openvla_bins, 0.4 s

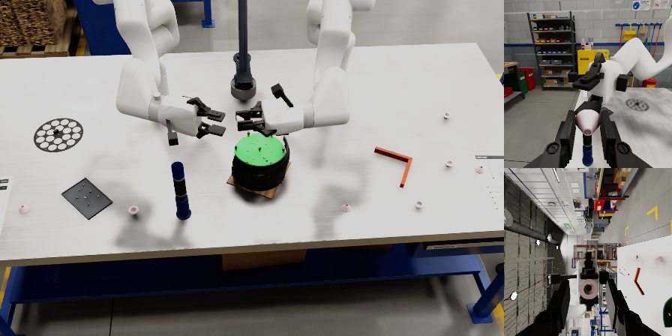R -97 -119 1370, 95 25 -20, -1 66 75, 44. L -16 -127 1381, -99 11 -11, -15 -74 65, 31. Camera 1337, 2 -66 -75

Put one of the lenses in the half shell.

128 128 128 128 128 128 127 128 128 128 128 128 128 44
